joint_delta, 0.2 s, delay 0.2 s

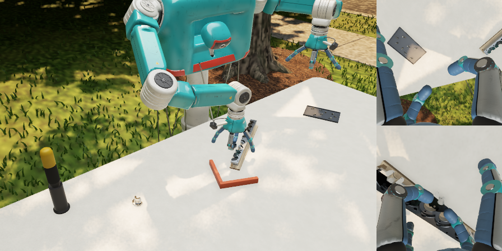R joints 57 32 -81 102 60 -79 -38, 357 -103 31, 0 0 -100, -52 86 0, 26, tips 0 -20 111, 75 0 122, 0 19 111, -75 0 122. L joints 58 66 -47 123 -92 100 6, 378 270 263, 1 0 -100, 48 -88 0, 37, tips 0 25 111, 95 0 110, 0 -25 111, -96 0 109. Torso joints 494. Base. Camera 1056 -825 734, -68 50 -53, 59 81 0

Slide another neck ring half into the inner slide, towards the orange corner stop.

R508488505478509500489485t500506497i500500500m500491496 L500500500500500500500499i501500499m500500500r500500500 B500500500
